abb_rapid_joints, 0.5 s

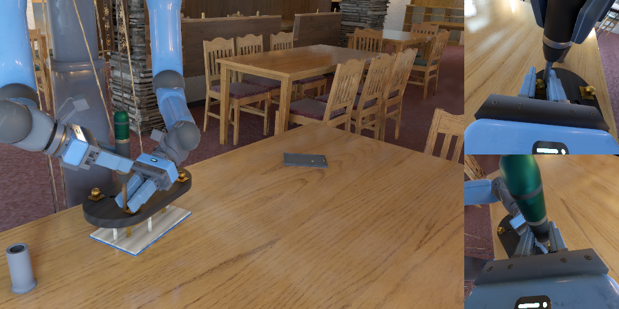R joints 12 13 93 63 -103 106, 523 -112 224, 9 86 -50, 99 -15 -7, 29. L joints -21 6 81 59 -50 109, 523 -107 126, 35 -84 -41, -92 -39 1, 25. Torso joints 724. Base. Camera 1291 -403 573, -74 55 -38, 58 81 3
T_ROB_R: MoveAbsJ [12.0,12.8,93.3,62.7,-102.8,105.7], vmax, fine, tool0;
T_ROB_R: g_MoveTo 29.4;
T_ROB_L: MoveAbsJ [-20.7,5.9,81.3,59.3,-50.0,108.8], vmax, fine, tool0;
T_ROB_L: g_MoveTo 25.1;
Set_torso [724.4];
Set_base [0.0,0.0,0.0];

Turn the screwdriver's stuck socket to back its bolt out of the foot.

T_ROB_R: MoveAbsJ [11.9,12.6,93.5,62.4,-103.0,105.7], vmax, fine, tool0;
T_ROB_R: g_MoveTo 0.0;
T_ROB_L: MoveAbsJ [-21.1,5.4,81.9,58.7,-48.9,109.5], vmax, fine, tool0;
T_ROB_L: g_MoveTo 0.0;
Set_base [-0.1,0.0,0.0];
